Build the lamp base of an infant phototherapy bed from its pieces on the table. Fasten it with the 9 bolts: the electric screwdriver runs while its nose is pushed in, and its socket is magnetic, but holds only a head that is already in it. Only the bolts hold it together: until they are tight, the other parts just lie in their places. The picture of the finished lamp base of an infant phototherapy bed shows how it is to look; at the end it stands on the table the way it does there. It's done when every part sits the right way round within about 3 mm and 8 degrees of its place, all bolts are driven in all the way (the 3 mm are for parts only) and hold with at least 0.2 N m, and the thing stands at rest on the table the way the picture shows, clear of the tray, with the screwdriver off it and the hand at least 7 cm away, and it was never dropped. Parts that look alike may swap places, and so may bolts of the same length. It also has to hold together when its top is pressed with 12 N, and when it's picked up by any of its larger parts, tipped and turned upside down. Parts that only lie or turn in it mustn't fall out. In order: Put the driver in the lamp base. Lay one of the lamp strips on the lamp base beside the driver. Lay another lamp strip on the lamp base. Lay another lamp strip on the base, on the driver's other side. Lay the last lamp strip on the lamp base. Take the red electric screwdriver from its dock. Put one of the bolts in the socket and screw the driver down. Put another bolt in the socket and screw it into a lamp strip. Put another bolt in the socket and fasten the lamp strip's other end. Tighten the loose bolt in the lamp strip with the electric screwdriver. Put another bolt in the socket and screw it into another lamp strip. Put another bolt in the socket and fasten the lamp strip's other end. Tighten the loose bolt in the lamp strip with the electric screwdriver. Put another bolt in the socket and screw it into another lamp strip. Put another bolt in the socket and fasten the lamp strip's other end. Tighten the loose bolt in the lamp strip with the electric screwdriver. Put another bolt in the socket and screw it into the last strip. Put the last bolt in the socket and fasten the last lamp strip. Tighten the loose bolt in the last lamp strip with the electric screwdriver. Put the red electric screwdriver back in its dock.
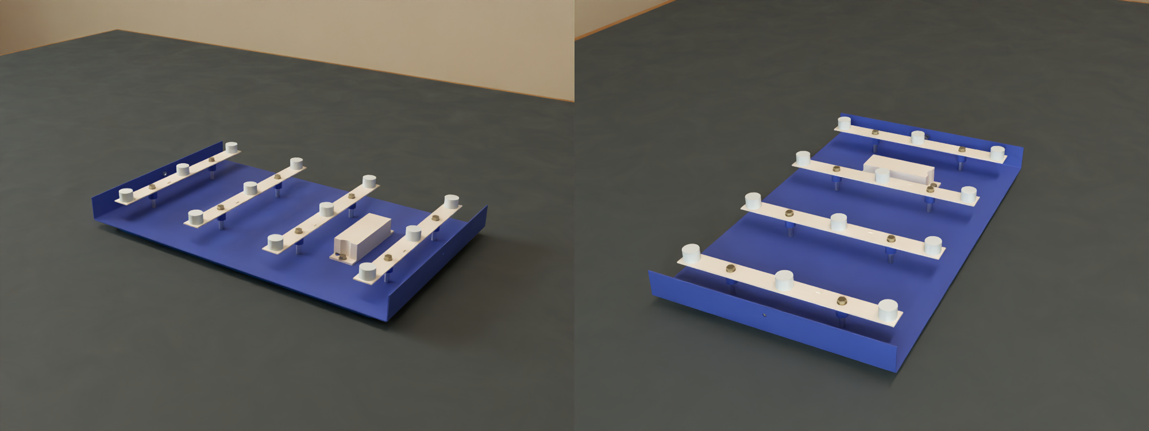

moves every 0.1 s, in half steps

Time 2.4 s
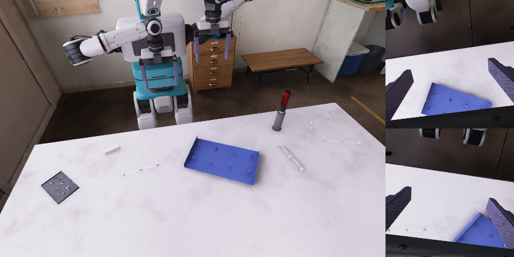C543 R460637474500600500599500517129e390583451 L520617494499600500599501517128e568556552

hold
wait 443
L504500499498496501500
L510500496498490501500
L516502494498482504500
L522504489495474507500
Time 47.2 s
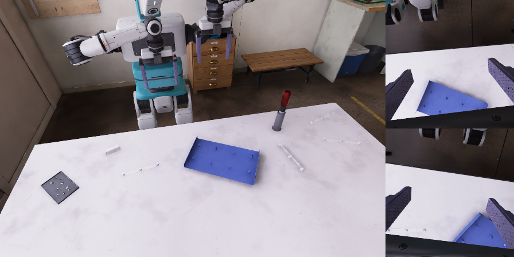C543 R460637474500600500599500517129e390583451 L522617494497600499597503524128e569558553

L528506486495468507500e514524519
L534508487495464510500
L538510486495458510500
L541516483496452511500e518542521
L541522483498448515500
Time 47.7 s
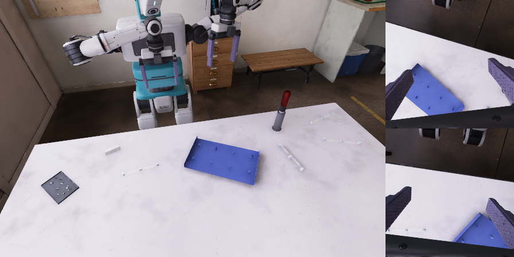C543 R460637474500600500599500517129e390583451 L532620489489599492580514559128e574569559

L540528481499446517500e523558514
L538536480502446517500
L531544478506446519500
L524552476509446519500
L517558474511446519500e515570484
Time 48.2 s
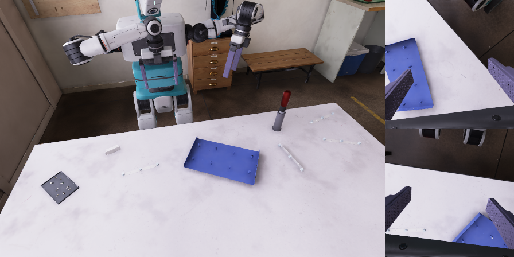C543 R460637474501600500599500517129e390583451 L541631483477596486535522591128e581588560

L506562471513448518500e513574473
L495566467516452515500e511572461
L484566463520456514500e508570451
L474566461520458511500e502560445
L464566459519462507500e498550440
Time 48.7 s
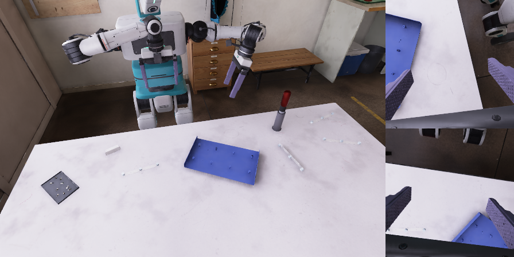C543 R460637474501600499599500517129e390582450 L539649474467594489488507599128e583607549

L459560459520466501500e495546433
L456554462519470497500e491536428
L456552464516472494500e486526430
L457546466515474490500e484518429
L458540467512478487500e479508431
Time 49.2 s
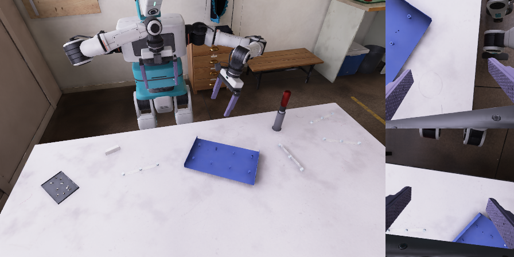C543 R460637474500600499599500517129e390583451 L527664463473596498460491591128e580617528

L462536469509480486500e478502435
L468530472507480483500e480496441
L473524476503482482500e478492445
L479520479501486483500e479490452
L483516480500488484500e480488459
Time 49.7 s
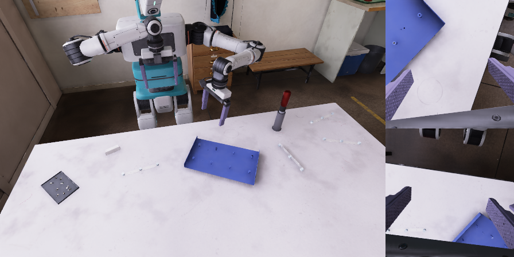C543 R460637474500600499599500517129e390583451 L519672455489599501443493582128e574616511

L490512482500488484500
L492510485499492487500e486488472
L494508490498494491500
L496502493498496494500
L499500496499498496500
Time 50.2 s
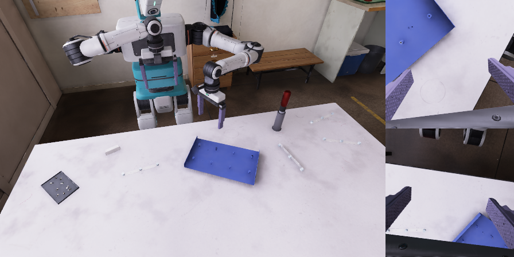C543 R460637474500600500599500517129e390583451 L516675451499600500437500577128e570614504

hold
hold
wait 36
R500500500500500500469
R495504497500502500500
R486512491500506500460
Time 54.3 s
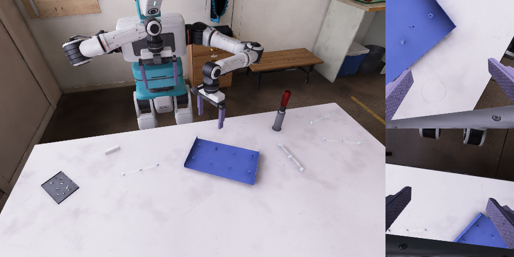C543 R459638473500600499599500516129e389583451 L517675451500600500436501577128e570614504

R473524481500514500460
R458534473500522500460
R447542467500528500460
R440546462500530500460
R437550462500532500466
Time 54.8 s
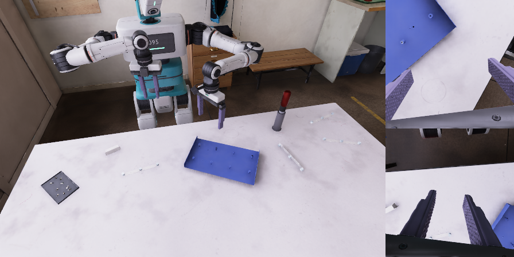C543 R446648464501600499600499492037e374590450 L516675451500600500436500577128e570614504

R437554462500532500500
R436554460500532500500
R435552459501534502500
R435552459500534503500
R435552459498532501500e437520528
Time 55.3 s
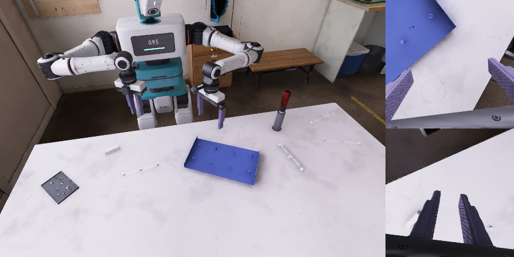C543 R428664453500600500592500460032e355599455 L516675451500600500436500577128e570614504

R433552457500532500500
R436552455500532500500
R436552455498532501500 L500502500
R436550457498532501500
R436550460500532500500
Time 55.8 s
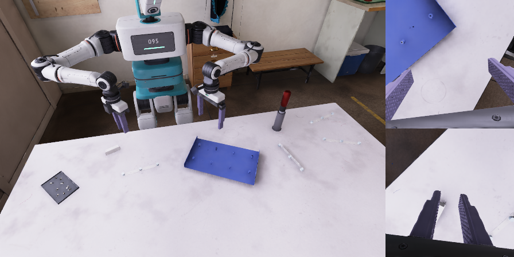C543 R412677441500600500577500436032e340605464 L516675451500600500436500577128e570613504

R439550460497532500500
R443548462497532500500
R447546464500528500500
R457536472500522500500
R470524481498514501500
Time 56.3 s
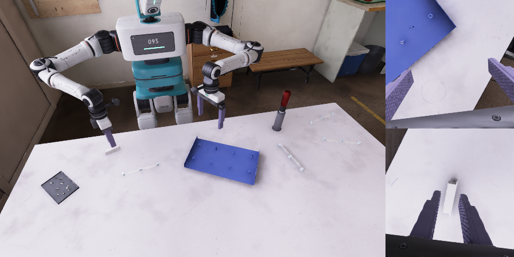C543 R396690431500600500555500417032e333610470 L516675451500600500436501577128e570613504

R484512490498508501500
hold
R499500498
hold
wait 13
R500504500
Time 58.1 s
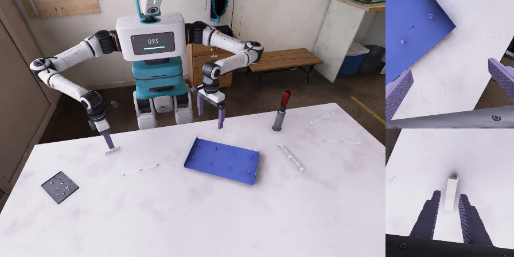C543 R394691430500600499554500416032e333610471 L516675451500600500436501577128e570613504

R500508500
R500516500
R502526499
R502530499
R499528498
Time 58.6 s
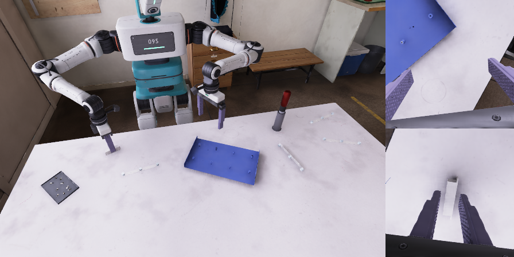C543 R394697430500600500554500416032e334612470 L516675451500600500436501577128e570613504

R499522498
R500516500
R500510500
hold
R502502499
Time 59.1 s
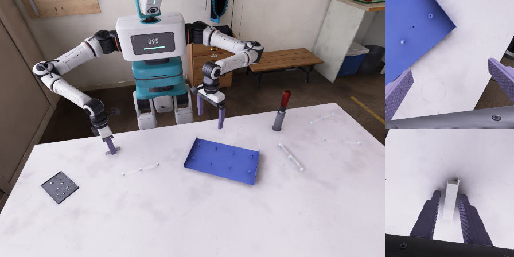C543 R394701430500600499554500416032e334614470 L516675451500600500436501577128e570613504

R502500499500500500468
R500500500
hold
hold
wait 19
R500496500 L498498501500500503472
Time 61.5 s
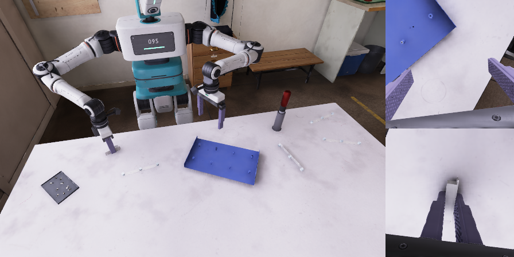C543 R394701430500600499554500416016e334614470 L516675451500600500436501577128e570613504

R500488500 L491494502500502506500
R501474502 L481488503498504510460
R501458502 L468480506498508515460
R504446502502504499500e494474500 L455474510496510522460
R515448505505512496500 L447470512495512528475e510498515
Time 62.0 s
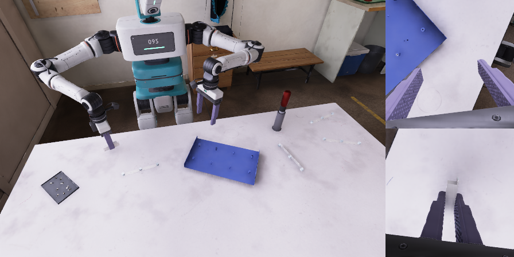C543 R395692430500600499553499415016e333610470 L509670453488599497441495581087e571614506

R529454509509520492500 L442468513495512528500
R546466516514530488500 L441464512494512529500
R559478522515538484500 L441466512492514531500
R568482526517542483500 L441464512492514531500
R571484526517544483500 L443464510494512529500
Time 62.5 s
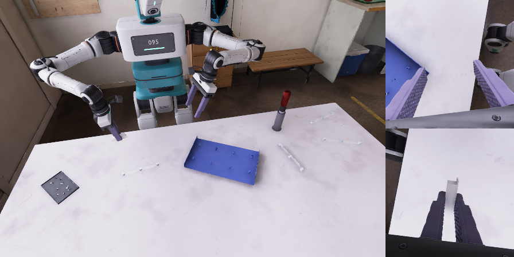C543 R407683434511599509529505404016e336609468 L495662455463593494453487587080e574614510

R571484523517544483500 L448466511492510528500
R574484523520544483500 L457472511493508522500
R574482523524542485500 L470480508496506517500
R571484523525542486500 L480488504496504511500
R571484523528542486500
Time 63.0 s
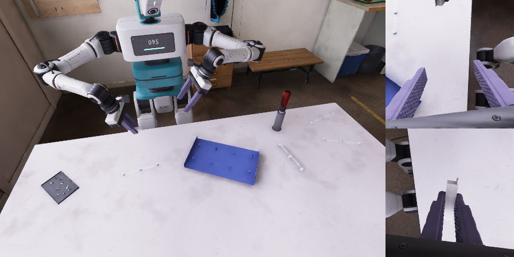C543 R429678442533592520485526405016e340612464 L482654458444582493464484592080e575616512

R571482523529540488500
R569482522530540489500 L500500500501500502500
R572482522530540489500e518508490
R571482520530538489500
R569482522533536490500
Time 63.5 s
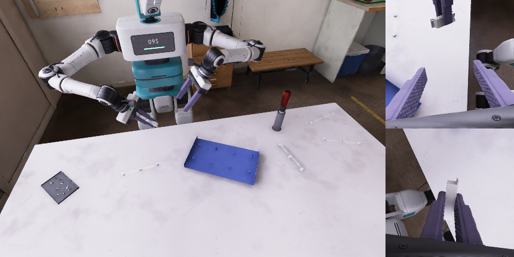C543 R449673449551581529456554428016e346615461 L482653458443582493464483592080e575615513

R569482522537534491500
R571480523539532493500
R571480523539532493500
R568480520539530493500
R561482518537528494500
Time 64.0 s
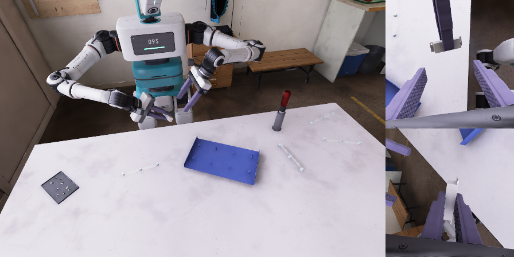C543 R468668455567564538444577470016e353621458 L482654458443582493464483592080e575616513

R551486516530524495500
R536490511520516496500e509506495
R521492506511510498500
R508496503
R501500502502500499500
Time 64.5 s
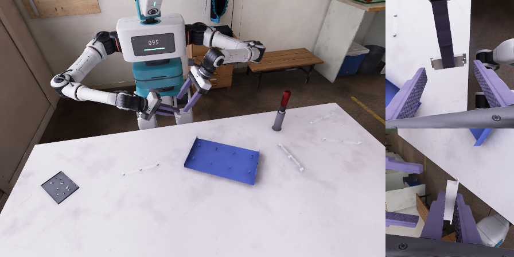C543 R477665458574555539443582492016e356622457 L482654458443582493464483592080e575616512

hold
R500500500500500500500
hold
hold
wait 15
L497506500
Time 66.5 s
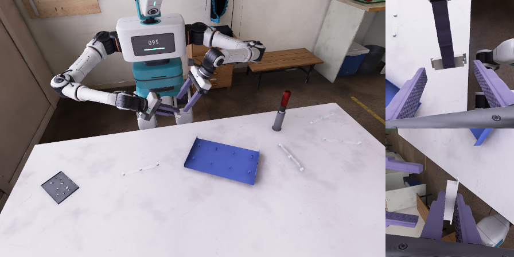C543 R477665458574555539443582492016e356623457 L482654458443582493464483592080e575616512

L492512499
L485522498
L478530496498500501500
L476534497
L477534498
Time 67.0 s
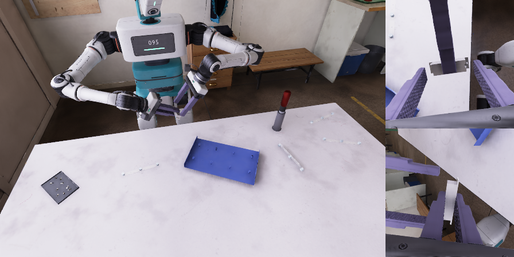C543 R477665458574555539443582492016e356623457 L478660457442581492464483592080e573620510

L482528497
L487520498
L493512498
L497506500
hold
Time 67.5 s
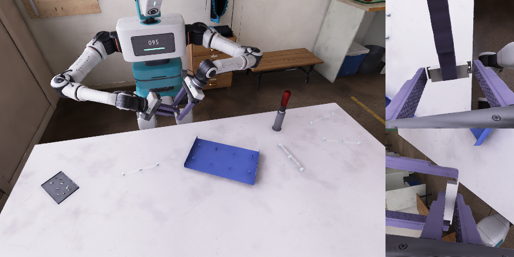C543 R477665458574555539443582492016e356623457 L474665457442581492464483592080e571622509

L500500500
L500500500498500501460
L500500500498500501460
L500500500500500500460
hold
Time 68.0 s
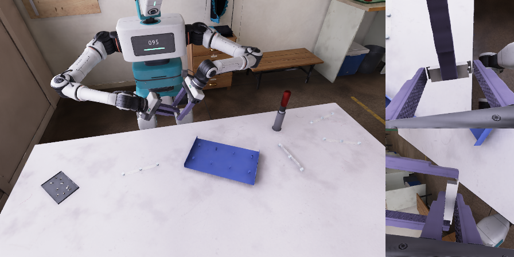C543 R477665458574555539443582492016e356623457 L475665457442581492464484592074e571622509

L500500500500500500460
L500500500500500500490
L500500500500500500490
L500500500500500500490
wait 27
R500500500500500500517
hold
hold
hold
hold
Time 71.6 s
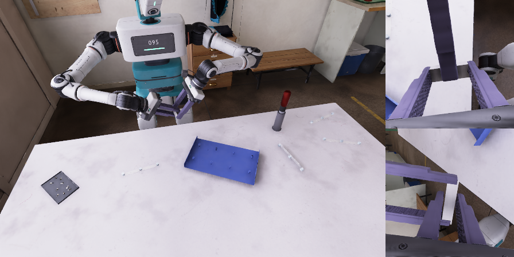C543 R477665458574555539443582492032e356623457 L475665457442581492464483592060e571622509

hold
R499498498
R495496497
R486490493 L502500499499500498500
R478484490 L505502493499502496500
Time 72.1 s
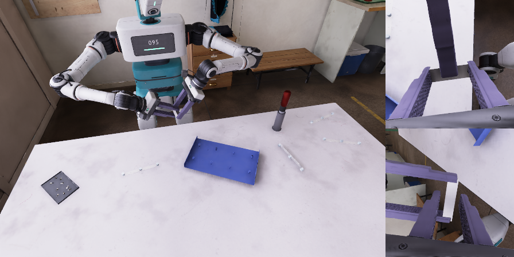C543 R475663457574555539443582492033e355622457 L475665457443581492464484592060e571622509

R470480487 L512506484496508493500
R466478485 L528514468494516487500
R461478483 L541522453492522478500
R458484486 L552526441488528471500e474482459
R455490488 L560530435487532466500
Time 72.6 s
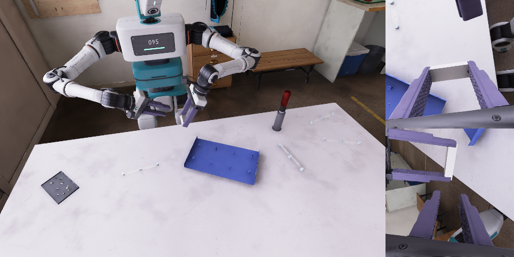C543 R464658452574555539443582492033e348619460 L485671445458591495482497598060e567620502

R452494491 L563534429488534465500
R451498492 L562536425491536465500
R454500493 L562534425494538466500
R462500493 L562534428495538467500
R472500495 L558534433495534470500
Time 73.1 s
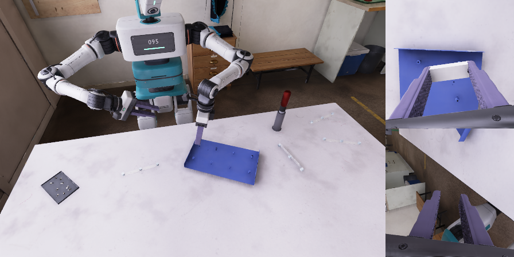C543 R452658450574555539443582492033e340618466 L503681425487599501519502598060e555616488

R483500496 L551536442496528474500
L537540457497522481500
L522542473498514489500
L508542488498506494500
L500536497
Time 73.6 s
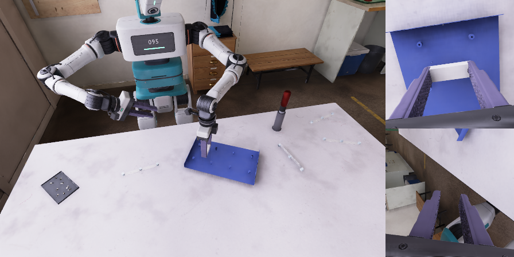C543 R451658450574555539443582492033e339618467 L510692417500600501533500594060e547618482

L498526501
L500516500
hold
hold
R498500501
hold
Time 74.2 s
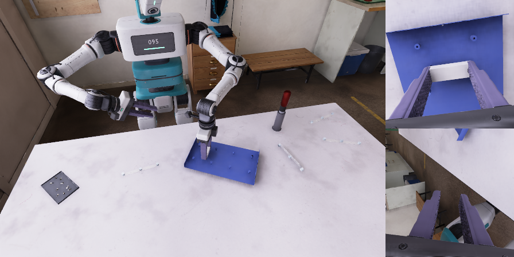C543 R451658450574555539443582492033e339618467 L510695417500600500533500594060e546620482

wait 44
L498502501
L498506501
L500510500
L500512500
L500512500
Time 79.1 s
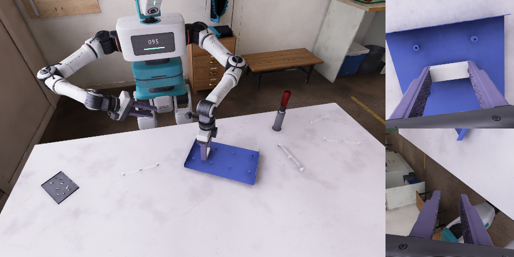C543 R451658450574555539443582492033e339618467 L510697417499600500533500594060e546620482

L500512500
L500508500
L500504500
L500504500
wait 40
L500504500500500500514
hold
hold
